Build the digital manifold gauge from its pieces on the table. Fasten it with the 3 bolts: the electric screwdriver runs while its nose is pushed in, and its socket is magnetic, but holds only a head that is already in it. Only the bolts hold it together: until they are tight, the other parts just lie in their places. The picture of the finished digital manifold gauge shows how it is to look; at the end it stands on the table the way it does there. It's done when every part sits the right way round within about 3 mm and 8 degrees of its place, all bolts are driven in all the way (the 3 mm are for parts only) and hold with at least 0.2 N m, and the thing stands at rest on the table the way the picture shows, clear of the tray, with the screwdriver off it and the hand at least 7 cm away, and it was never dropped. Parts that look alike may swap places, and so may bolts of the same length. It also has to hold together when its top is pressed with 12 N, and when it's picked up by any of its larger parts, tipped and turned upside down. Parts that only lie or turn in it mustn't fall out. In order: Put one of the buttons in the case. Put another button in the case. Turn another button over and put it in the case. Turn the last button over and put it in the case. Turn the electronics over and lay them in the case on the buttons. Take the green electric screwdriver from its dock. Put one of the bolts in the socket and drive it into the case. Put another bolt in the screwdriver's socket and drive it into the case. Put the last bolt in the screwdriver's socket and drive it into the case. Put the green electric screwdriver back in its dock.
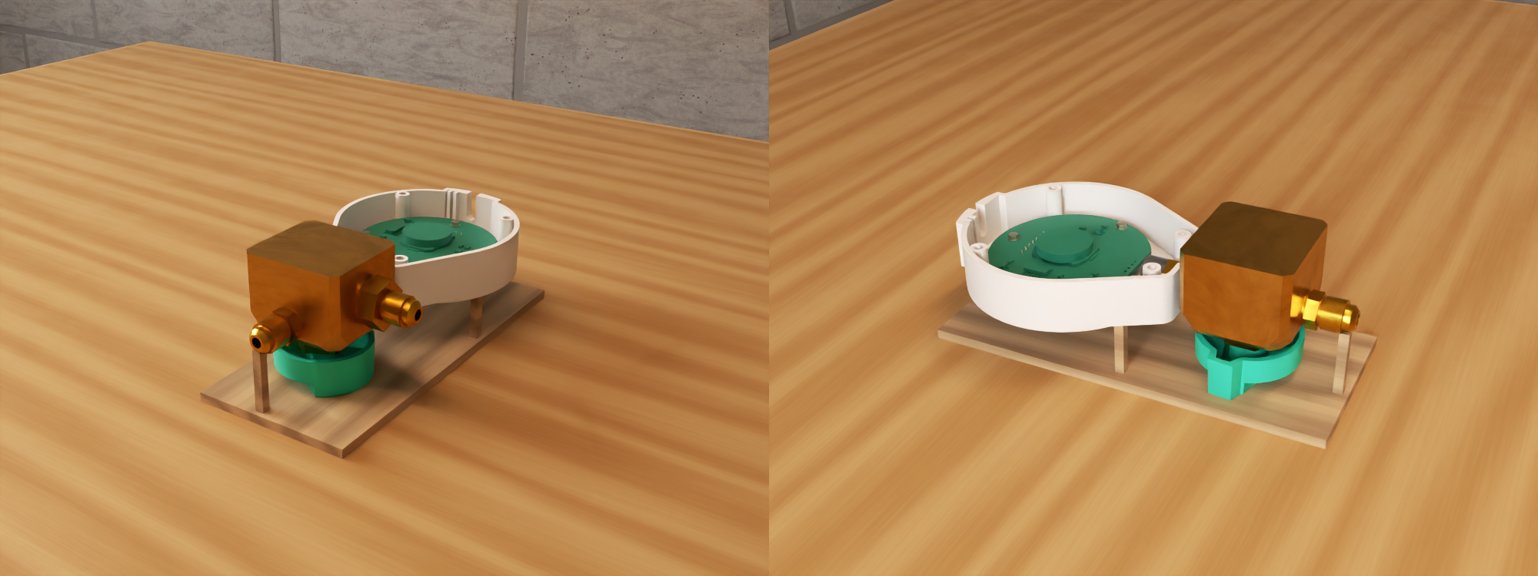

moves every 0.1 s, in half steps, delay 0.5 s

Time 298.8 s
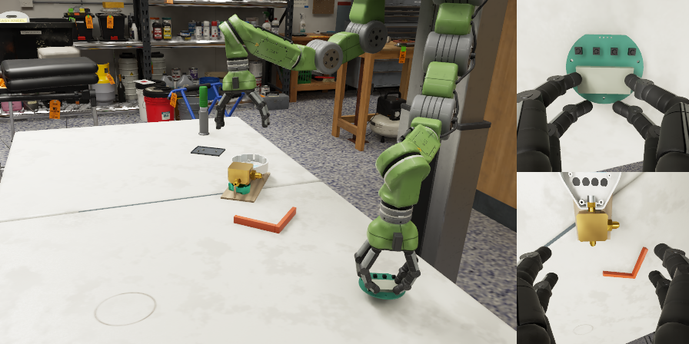C521 R493587585513598486597485479115t518434647i518566647m482565647r482434647e552544627 L565629455500600501600500494049t519533646i518468646m482479644r482521644e603562522

R534536512459542460500i500496499m500496499r500504499 L472484562m500497501r500503501
R534534512459542460500t500507499i500493499m500492499r500507499 L470484564t500492499i500512498
R535532510459542460500t500506499i500494498m500494498r500506498 L469484568
R533530506461542458500t500510499i500490498m500490498r500510498 L472484566502498500500i500513497
R534530502461542458500t500512499i500487498m500488498r500513498 L474486564t500492498i500512497
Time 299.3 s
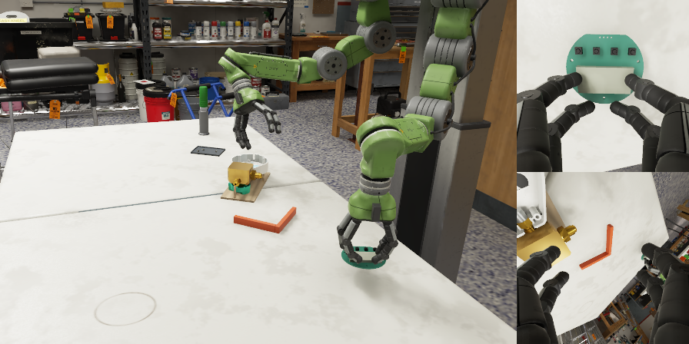C521 R505598589534572440573439468093t518443648i518552650m482551649r482448649e559550638 L558623472500600501600500495049t519533646i518468646m482483643r482517643e605565533

R536530492461542456500t500513499i500486498m500486498r500514498 L470488564m500499500r500501500
R536530482463538457500t500514498i500485497m500485497r500515497 L468488563500498500500t500493498i500511497m500498500r500502500
R526520468475524469500t500514498i500486497m500485497r500514497 L468488561m500499500r500501500
R514510458488510486500t500513498i500487498m500487498r500513498 L470486562t500491498i500514497m500502500r500498500
R506502469t500510498i500490498m500489498r500511498 L470486562t500488497i500517495m500506498r500494498
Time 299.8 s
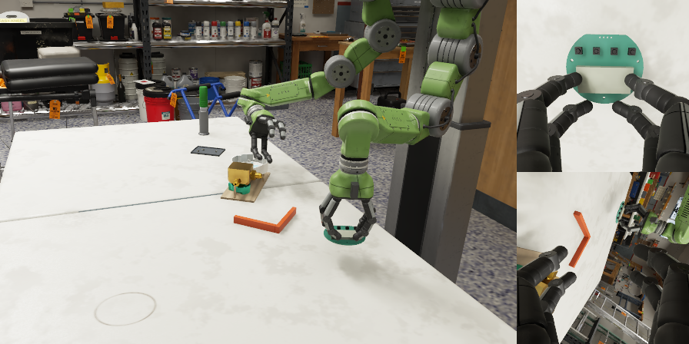C521 R513605590523531408533408478072t518453647i518542648m482541647r482458647e569557643 L551619489500600501600500496049t519532647i518468647m482480644r482520644e607565540

Rt500509499i500491499m500491499r500509499 L472488564502498500500t500487497i500518495m500507498r500493498
Rt500507499i500492499m500492499r500508499 L472486566r500496498
Rt500506499i500493499m500494499r500506499 L472486566t500489497i500516496m500500501r500500501
Rt500495503i500509504m500510504r500491504 L472486564t500490498i500514497m500496501r500503501
L474488564t500491498i500512497m500495501r500505501
